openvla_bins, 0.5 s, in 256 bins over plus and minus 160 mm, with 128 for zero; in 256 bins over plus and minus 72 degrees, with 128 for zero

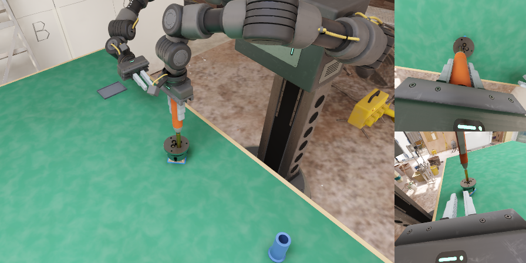R -182 -169 1086, 61 73 -32, -77 44 -46, 17. L -63 -58 918, 0 71 70, -62 -55 56, 33. Base. Camera 827, 0 -71 -71

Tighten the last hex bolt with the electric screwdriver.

128 128 128 128 128 128 38 128 129 130 128 128 128 0 128 128 128
